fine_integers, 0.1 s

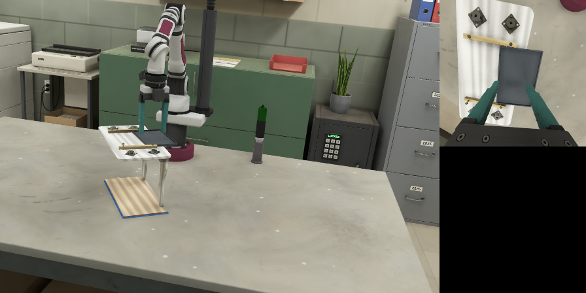R 405 39 225, 1 -1 -100, -63 78 -1, 60. Camera 1778 473 669, -94 -15 -32, -19 98 9
40527,3882,22474,-10499,29528,-155,6035

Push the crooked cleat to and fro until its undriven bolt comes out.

39247,4134,22508,-10282,29707,22,6035
